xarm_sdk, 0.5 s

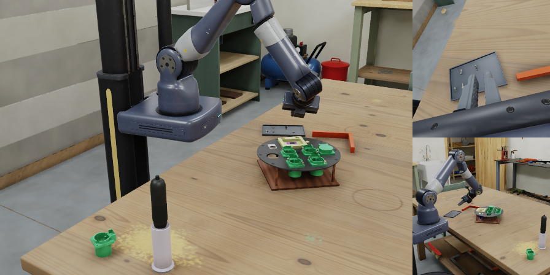R 453 100 89, -29 72 -63, 95 28 -12, 13. Base. Camera 808 -1482 652, -37 85 -38, 92 39 -2
arm.set_servo_cartesian([453.0, 99.6, 89.0, -169.4, -49.8, 98.0])
arm.set_gripper_position(102)
base.move(0.0, 0.0, 0.0)

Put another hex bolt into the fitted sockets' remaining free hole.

arm.set_servo_cartesian([440.5, 125.7, 32.9, -179.9, -54.9, 110.2])
base.move(0.0, 0.1, 0.0)
